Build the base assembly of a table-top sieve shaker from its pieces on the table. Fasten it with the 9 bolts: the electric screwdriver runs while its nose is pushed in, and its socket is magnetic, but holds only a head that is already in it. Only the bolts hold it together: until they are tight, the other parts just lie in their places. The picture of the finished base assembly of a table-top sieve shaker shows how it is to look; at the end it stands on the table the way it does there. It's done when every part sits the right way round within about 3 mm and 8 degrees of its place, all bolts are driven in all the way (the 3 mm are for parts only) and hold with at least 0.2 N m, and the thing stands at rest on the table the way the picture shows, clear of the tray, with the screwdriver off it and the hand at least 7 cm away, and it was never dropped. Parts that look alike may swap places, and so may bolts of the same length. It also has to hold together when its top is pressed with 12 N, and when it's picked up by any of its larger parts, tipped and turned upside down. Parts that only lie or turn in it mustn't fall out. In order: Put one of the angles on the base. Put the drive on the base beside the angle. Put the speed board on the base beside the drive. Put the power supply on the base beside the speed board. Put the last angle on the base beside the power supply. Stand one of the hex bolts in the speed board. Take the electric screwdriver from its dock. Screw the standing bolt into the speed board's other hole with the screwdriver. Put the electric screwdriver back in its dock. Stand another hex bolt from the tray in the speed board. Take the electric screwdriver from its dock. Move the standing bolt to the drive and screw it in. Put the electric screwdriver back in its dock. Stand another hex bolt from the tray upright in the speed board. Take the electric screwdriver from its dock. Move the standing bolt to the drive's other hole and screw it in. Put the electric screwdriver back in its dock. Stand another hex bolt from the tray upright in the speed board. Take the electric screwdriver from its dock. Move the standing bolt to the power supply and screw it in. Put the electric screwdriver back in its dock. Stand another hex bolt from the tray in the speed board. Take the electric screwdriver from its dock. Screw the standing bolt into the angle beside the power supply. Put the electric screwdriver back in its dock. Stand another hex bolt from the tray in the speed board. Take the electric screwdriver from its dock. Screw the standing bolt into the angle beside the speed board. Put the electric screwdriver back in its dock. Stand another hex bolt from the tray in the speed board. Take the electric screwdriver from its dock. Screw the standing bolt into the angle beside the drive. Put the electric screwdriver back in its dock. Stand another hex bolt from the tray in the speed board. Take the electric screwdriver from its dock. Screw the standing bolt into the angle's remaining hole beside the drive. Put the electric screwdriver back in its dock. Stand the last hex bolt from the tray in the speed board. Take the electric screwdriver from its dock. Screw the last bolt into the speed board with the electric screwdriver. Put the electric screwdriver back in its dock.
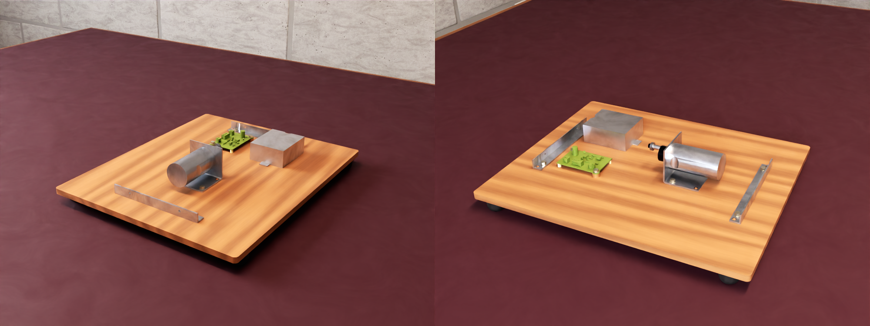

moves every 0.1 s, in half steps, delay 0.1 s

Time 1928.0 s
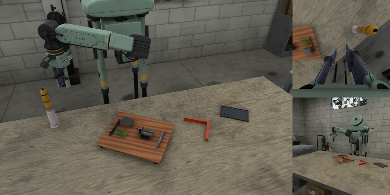C536 R410633464502600499409502542018e500591469

R604520505502470499500
R602520502502472499500e592524544
R603522504502472499500
R601522505502472499500
